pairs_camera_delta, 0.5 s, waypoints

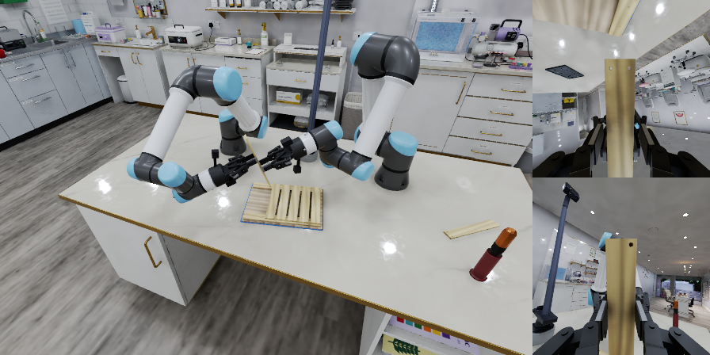R -58 -63 990, 90 -43 -2, 21 47 -86, 36. L 0 -51 1009, -90 44 1, 22 47 -86, 48. Camera 805, -3 -80 -60

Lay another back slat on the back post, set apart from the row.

R: position x=+0 y=+0 z=+0 grip=-4 | L: position x=-1 y=+0 z=+0 grip=-15
